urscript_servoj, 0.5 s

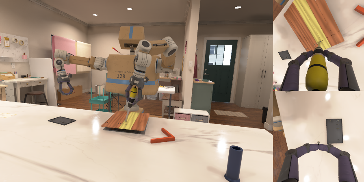R joints 124 79 -112 117 -77 21 146, 331 -380 147, 11 35 -93, 96 -26 1, 0, tips 0 -7 129, 0 7 130. L joints 119 7 -127 63 -59 54 38, 472 126 182, -15 -27 -95, 40 86 -31, 25, tips 0 21 145, 0 -20 146. Torso joints 424. Base. Camera 1320 360 378, -96 -24 -16, -24 97 4
servoj([2.1674, 1.3815, -1.9532, 2.0433, -1.3480, 0.3709, 2.5559]) # right
rq_move(255) # right
set_thumb([0.000, -0.007, 0.129]) # right
set_index([0.000, 0.007, 0.130]) # right
servoj([2.0784, 0.1246, -2.2199, 1.1035, -1.0279, 0.9407, 0.6569]) # left
rq_move(205) # left
set_thumb([0.000, 0.021, 0.145]) # left
set_index([0.000, -0.020, 0.146]) # left
set_torso([0.424])
set_base([0.000, 0.000, 0.0000])

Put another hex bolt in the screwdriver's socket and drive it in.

servoj([2.1750, 1.6533, -1.9223, 2.0984, -1.2926, 0.4473, 2.5187]) # right
set_thumb([0.000, -0.005, 0.129]) # right
set_index([0.000, 0.002, 0.127]) # right
servoj([2.1997, -0.0430, -2.2109, 1.1456, -1.1327, 0.8877, 0.7446]) # left
rq_move(235) # left
set_thumb([0.000, -0.001, 0.135]) # left
set_index([0.000, 0.013, 0.130]) # left
set_base([0.000, 0.000, -0.0001])
